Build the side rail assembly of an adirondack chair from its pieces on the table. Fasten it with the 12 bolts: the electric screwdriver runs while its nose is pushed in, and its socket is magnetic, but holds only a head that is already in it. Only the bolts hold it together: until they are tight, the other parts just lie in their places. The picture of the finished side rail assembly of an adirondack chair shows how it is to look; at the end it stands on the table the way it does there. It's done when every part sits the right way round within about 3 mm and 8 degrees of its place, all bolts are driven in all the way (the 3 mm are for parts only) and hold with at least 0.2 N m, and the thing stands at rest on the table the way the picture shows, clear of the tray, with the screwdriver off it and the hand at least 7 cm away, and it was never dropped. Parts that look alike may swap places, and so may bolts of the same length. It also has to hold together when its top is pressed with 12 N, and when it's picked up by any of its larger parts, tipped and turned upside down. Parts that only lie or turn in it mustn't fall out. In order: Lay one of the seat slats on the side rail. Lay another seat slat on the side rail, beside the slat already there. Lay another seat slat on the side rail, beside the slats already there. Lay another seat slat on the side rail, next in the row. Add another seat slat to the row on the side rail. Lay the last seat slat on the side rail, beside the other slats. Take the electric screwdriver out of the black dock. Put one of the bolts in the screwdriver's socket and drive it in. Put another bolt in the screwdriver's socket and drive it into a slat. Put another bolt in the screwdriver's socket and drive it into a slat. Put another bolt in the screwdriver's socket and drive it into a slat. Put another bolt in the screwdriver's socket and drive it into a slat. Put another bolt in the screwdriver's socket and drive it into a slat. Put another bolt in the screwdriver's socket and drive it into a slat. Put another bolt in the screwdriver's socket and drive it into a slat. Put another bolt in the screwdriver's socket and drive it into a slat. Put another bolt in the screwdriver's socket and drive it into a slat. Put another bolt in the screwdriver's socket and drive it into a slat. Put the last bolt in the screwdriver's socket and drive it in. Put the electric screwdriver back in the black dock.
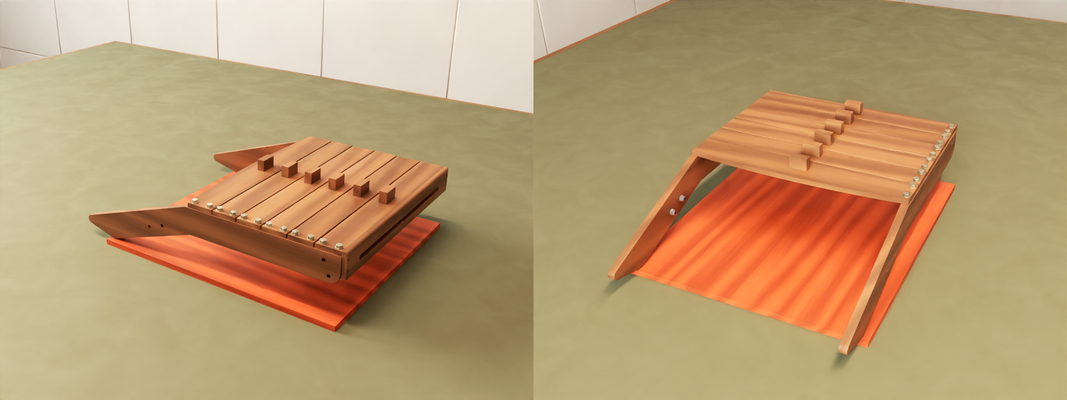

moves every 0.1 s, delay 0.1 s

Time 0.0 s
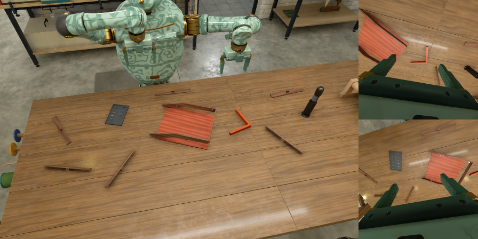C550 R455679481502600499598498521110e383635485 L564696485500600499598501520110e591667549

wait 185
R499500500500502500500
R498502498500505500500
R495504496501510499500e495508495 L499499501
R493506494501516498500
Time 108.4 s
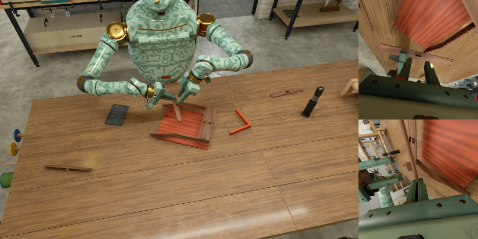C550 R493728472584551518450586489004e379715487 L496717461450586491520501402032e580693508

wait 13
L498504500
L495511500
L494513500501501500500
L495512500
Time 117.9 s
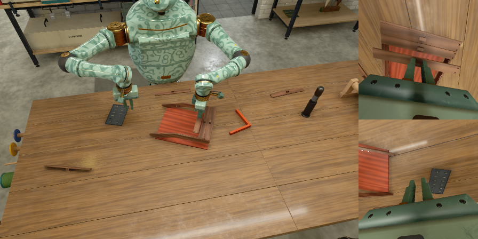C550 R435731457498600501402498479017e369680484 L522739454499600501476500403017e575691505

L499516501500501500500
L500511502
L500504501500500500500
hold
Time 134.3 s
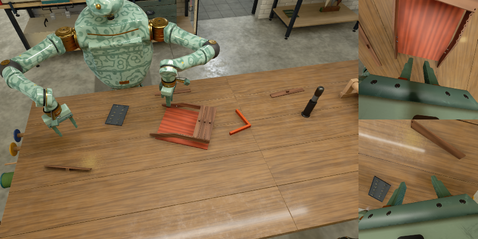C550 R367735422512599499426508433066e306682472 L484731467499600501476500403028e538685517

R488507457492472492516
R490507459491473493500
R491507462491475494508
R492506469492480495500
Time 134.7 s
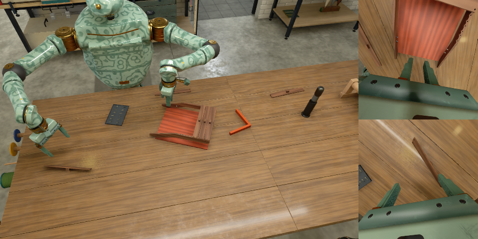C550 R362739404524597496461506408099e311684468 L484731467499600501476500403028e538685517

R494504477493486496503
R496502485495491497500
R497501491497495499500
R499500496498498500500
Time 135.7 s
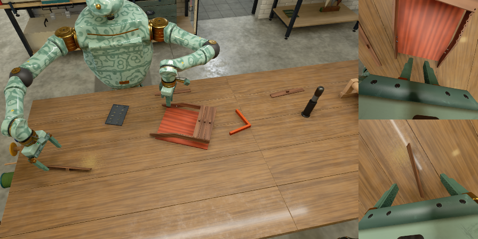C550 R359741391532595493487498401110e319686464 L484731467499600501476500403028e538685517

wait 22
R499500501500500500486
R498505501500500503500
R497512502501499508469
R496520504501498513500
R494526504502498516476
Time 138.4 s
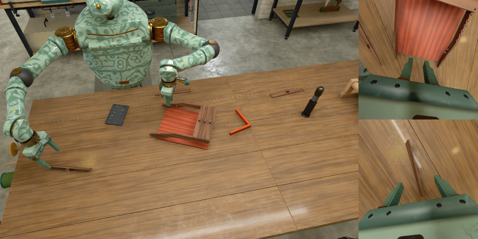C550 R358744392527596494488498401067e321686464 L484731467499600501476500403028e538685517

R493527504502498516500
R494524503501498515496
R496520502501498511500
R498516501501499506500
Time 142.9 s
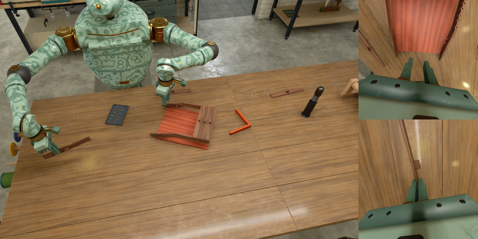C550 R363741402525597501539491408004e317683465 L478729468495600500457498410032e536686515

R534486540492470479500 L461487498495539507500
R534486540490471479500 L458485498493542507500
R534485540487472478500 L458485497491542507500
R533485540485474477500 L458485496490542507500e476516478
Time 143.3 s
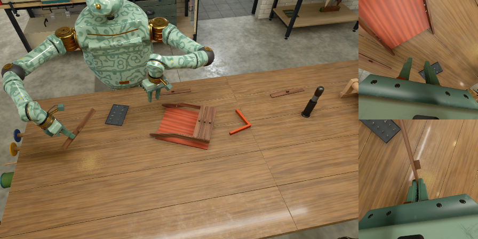C550 R379734419551586507569464437004e306687472 L462723468485599498415486449032e529689507

R532485540484475477500 L458486496489541506500
R531486539483477477500 L458486497488541506500
R529486537482480479500 L457485497487541506500
R526487533483483481500 L458485497485540506500e465518482
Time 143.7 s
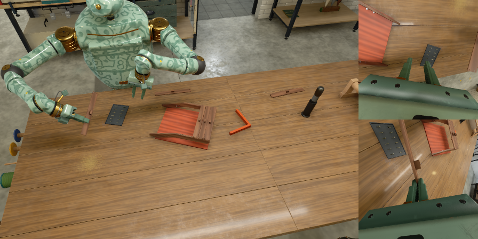C550 R393727436573567511567430477004e300693479 L444717467473596496404474513032e518695497

R521489526487487484500 L459484497483540506500
R515493518491492489500 L459484497482539505504
R510496512494495493500 L458487497482538505500e457518487
R506497508496497495500 L457490496481537505497
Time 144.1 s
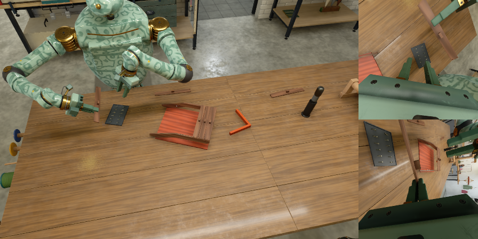C550 R402722448584552515552415506004e298697482 L427710465462592493434478572036e501702489

R503498505498498497500 L460498497483531504500
L465505498486523503500
L476511498491513502500e469523505
L486515499
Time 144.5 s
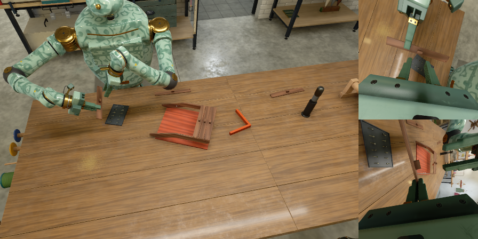C550 R404722450586548516547412511004e297699482 L410709463452587491476497597033e482711487

L493511500499501500500
hold
hold
L501499501500499500500
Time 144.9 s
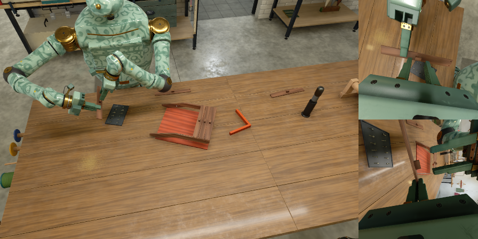C550 R404722450586548516547412511004e297699482 L406714462452587491481500598033e477716489

hold
hold
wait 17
L498502500
L495508499
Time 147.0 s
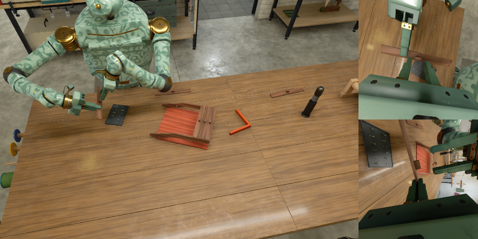C550 R404722450586548516547413511004e297699482 L406714462452587491480500598033e477716489

L493512499
L493512499
L494511499500499500500
L494509500
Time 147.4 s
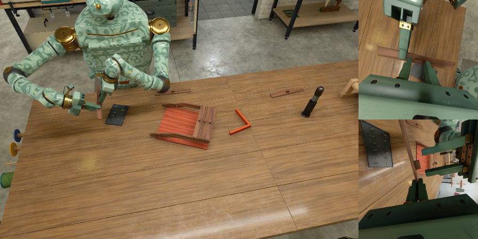C550 R404722450586548516547413511004e297699482 L403718461452587491480499598033e474720491

L496507500
L498503500
hold
hold
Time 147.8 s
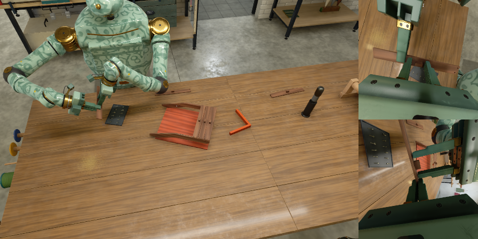C550 R404722450586548516547413511004e297699482 L402721461452587490479499598033e472722492

L500499501500500500467
hold
hold
hold
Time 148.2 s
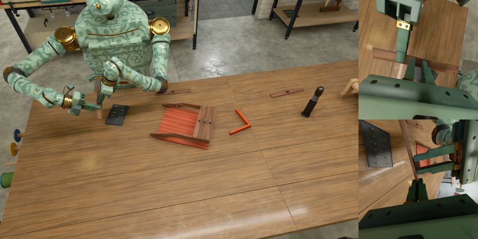C550 R404722450586548515547413511004e297699482 L402721461452587491479499598017e472722492

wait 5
R500499501500500500514
R500499501500500500513
hold
R500500500
hold
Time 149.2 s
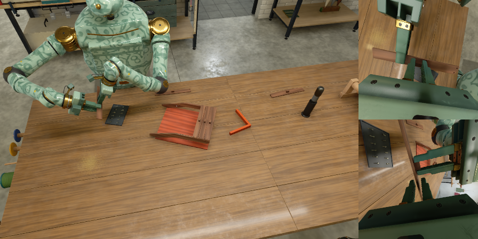C550 R404722450586548515547412511017e297699482 L402721461452587490479499598017e472722492

hold
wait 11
R496497500 L504502501
R488491498 L513506503501499500500e508508505
R479487496499500502500 L523507503504494500500
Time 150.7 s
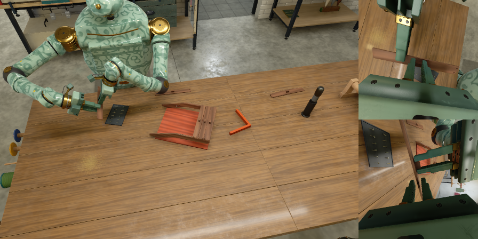C550 R403721450586548515547413511017e297698483 L403722461452587490479499598017e473723492

R471487495498500507500 L534505500508485498500
R469493494497500514500 L542502498513478497500
R474505496496499522500 L546500498515473497500
R479514497495499529500 L548500498515471496500e545480503
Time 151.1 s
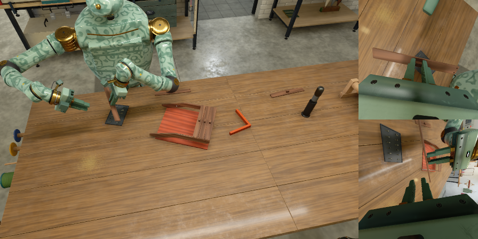C550 R390717447578561513560421514017e293693486 L418724462456590491454486588017e486722493

R482516498494500531500 L548501498515471496500
R482516498493500531500 L548502498514470496500
R481515498493500532500 L548502498513469496500
R482514499494500531500 L548502498513469496500
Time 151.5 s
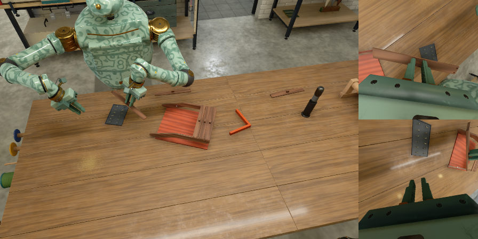C550 R382725446543590507588457519017e297686480 L439724461465594493420474554017e506713496

R485512499494500527500 L548503498512470496500e532483516
R487509498495500522500 L548504498511469495500
R491506499497500515500 L547504499510469495500
R495503500498500509500 L547504499509469495500
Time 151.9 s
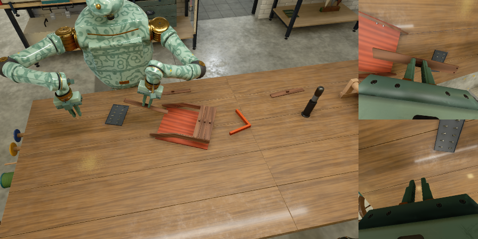C550 R375730445508600499597493521017e304679474 L459726460474597496403474505017e521705503

L548503498508469495500
L549503498508468495500
L548504499507468495500e516489517
L547504498506468494500
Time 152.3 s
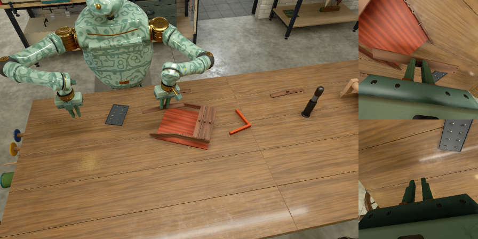C550 R374731445503600498598498521017e306678472 L480728458483598498412483455017e532698512

L547505498505468494500
L547504498504468494500
L548503499504468494500
L545505499503470494500
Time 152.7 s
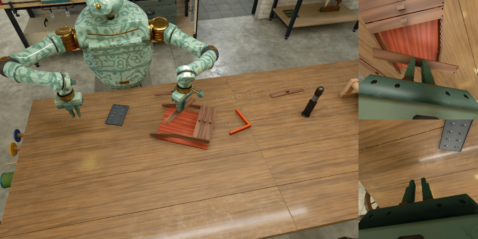C550 R374731445502600498598498521017e306678472 L501730457492600499444495418017e537693519

L538510500502474494500
L528515501501481496500
L514518501500491498500
L503515500
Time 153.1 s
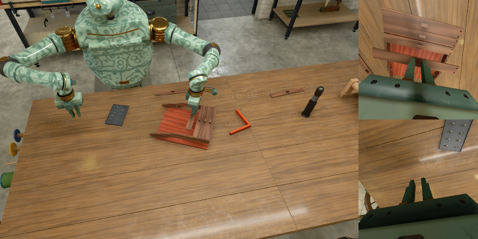C550 R374731445502600498598498521017e306678472 L516735456498600501475500403017e540692523

L499507500500500499500
hold
hold
hold
hold
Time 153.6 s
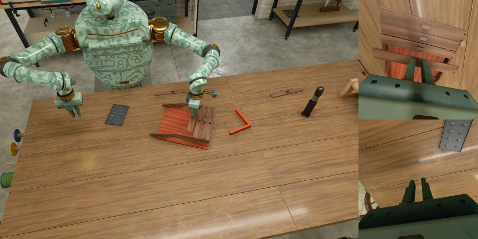C550 R374731445502600498598498521017e306678472 L516738456499600501476500403017e540694524

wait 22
L500505501
L499513502500499501500
L499516502
L500515501
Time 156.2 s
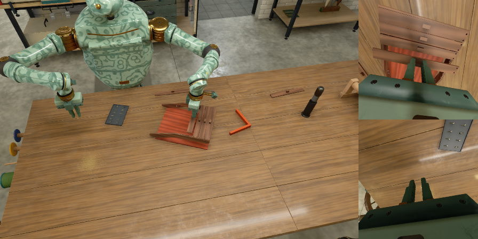C550 R374731445502600498598498521017e306678472 L515741456499600501476500403017e540695524

L500510501
hold
L500500501
hold
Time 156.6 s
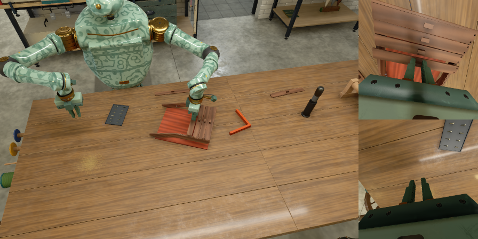C550 R374731445502600498598498521017e306678472 L516746456498600501476500403017e540698525

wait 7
L500501500
L500503500
L500505500500500499500
L501504500
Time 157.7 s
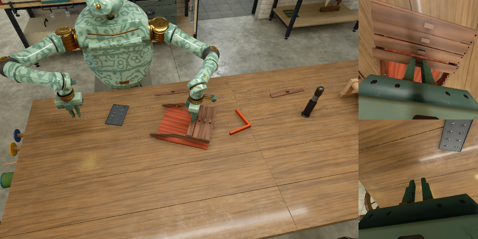C550 R374731445502600498598498521017e306678472 L516747456498600501476500403017e540698525

L501504500
L501504500
hold
L500499501
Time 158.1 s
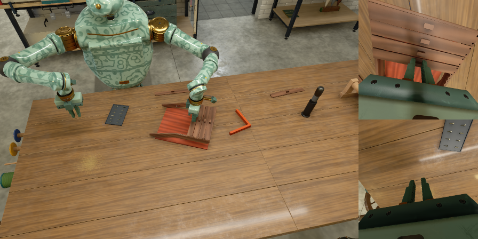C550 R374731445503600498598498521017e306678472 L516748456499600500476500403017e539699525

hold
hold
hold
L500500500
hold
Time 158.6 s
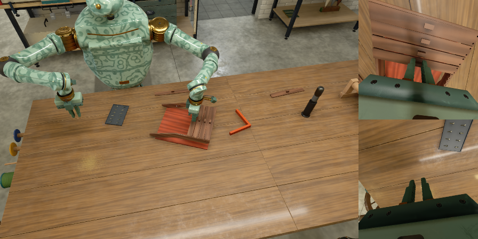C550 R374731445502600498598498521017e306678472 L516748456499600501476501403017e540699525

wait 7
L501500499
hold
hold
hold
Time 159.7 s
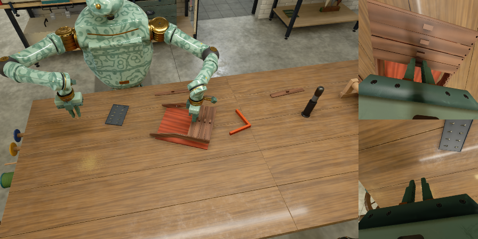C550 R374731445502600498598498521017e306678472 L516748455499600501476500403017e539699524

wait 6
L500500501500500500515
L500500501500500500511
hold
hold
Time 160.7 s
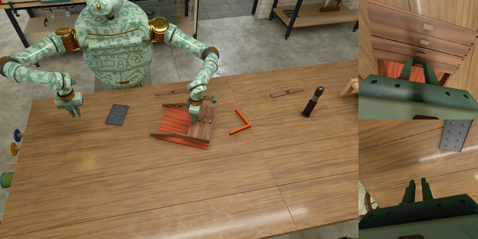C550 R374731445502600498598498521017e306678472 L516748455499600501476500403028e539699525

hold
L500499500
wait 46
L500493501
L500484501
L498476503
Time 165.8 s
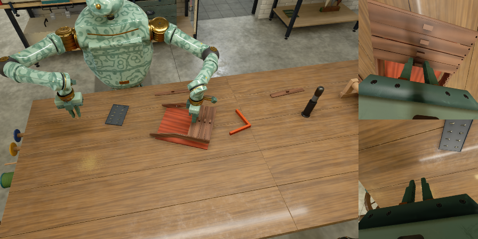C550 R374731445502600498598498521017e306678472 L516747455499600501476500403028e539698524

L494470507
L487473516
L479482526
L475490532
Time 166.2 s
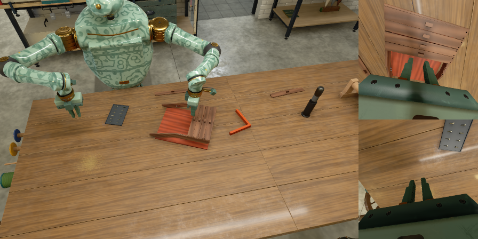C550 R374731445502600498598498521017e306678472 L513736459499600500476500403028e541692526

L474493534
L475494532
L477494528
L482496522
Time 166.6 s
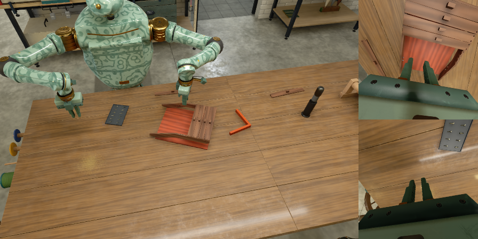C550 R374731445502600498598498521017e306678472 L503732473500600500477500403028e544689532

L488497515
L494498509
hold
L499500501
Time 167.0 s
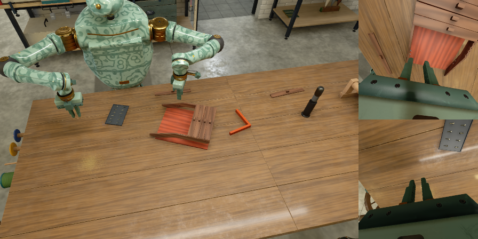C550 R374731445502600498598498521017e306678472 L497731480500600500476500403028e545688534

hold
hold
hold
B496495500
B491487499
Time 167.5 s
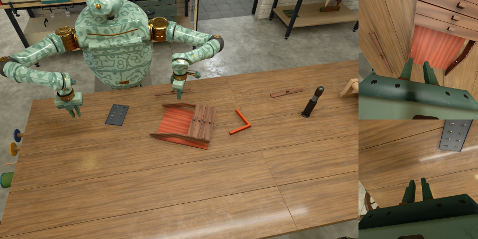C550 R374731445502600498598498521017e306678472 L497731480499600501476500403028e545688534

B486479498
B480472498
B476467498
B473463497
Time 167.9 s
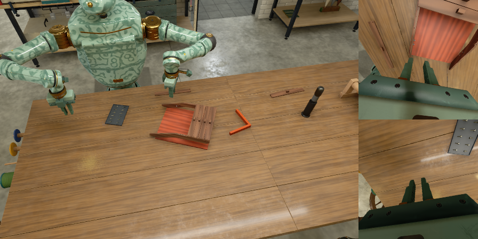C550 R362731450502600498598498521017e296678477 L485731485499600501476501403028e535688538

B471460497
B471459497
B472461497
B474464498
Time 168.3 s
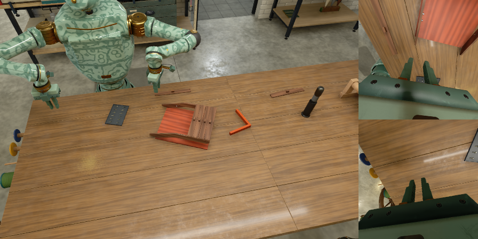C550 R341731460503600498598498520017e276678487 L464731493499600501475500403028e516688546

B478469498
B483475498
B488482499
B493491499
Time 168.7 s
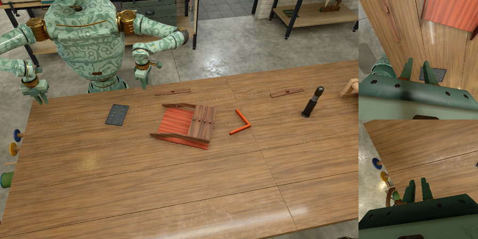C550 R326731467503600498598498519017e260678495 L449731499499600501474500403028e500688552

hold
hold
hold
hold
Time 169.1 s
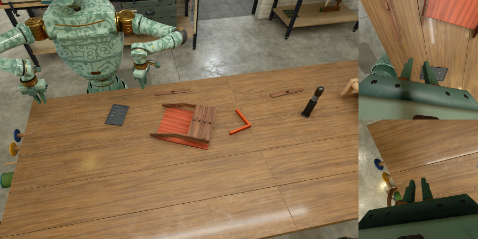C550 R325731468502600498598498519017e257678496 L448731500499600501474500403028e497688553

hold
hold
hold
hold
hold
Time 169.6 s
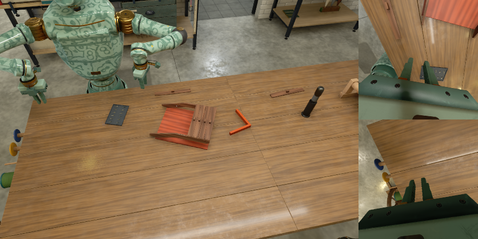C550 R325731468502600498598498519017e257678496 L448731500499600501474500403028e498688553

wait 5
L501500502500501500500
L505501504500505500500
L512503508500510500504
L519506513500516500500
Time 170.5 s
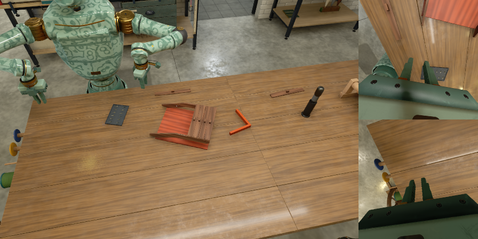C550 R325731467502600498598498519017e257678496 L449731500499600501471500404028e498688554

L526508517500521500500
L532510520500526500500
L536511522500530500500
L537511523500531500500
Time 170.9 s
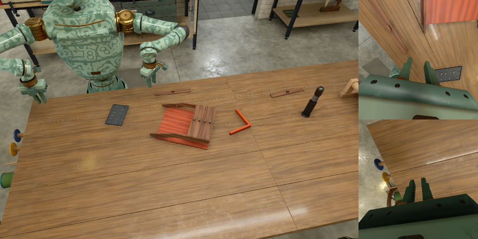C550 R325731468503600498598498519017e257678496 L460735508499600501443500418032e501688568

L536511523499531500500
L536512523499531499500
L533512521500528499500
L527510517500523500500
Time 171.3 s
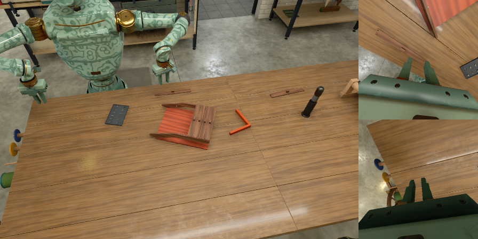C550 R325731468503600498598498519017e257678496 L477740519500600500412500453032e502681586

L520507513500517500500
L512504508500511500500
L506502504500507500500
L503500502
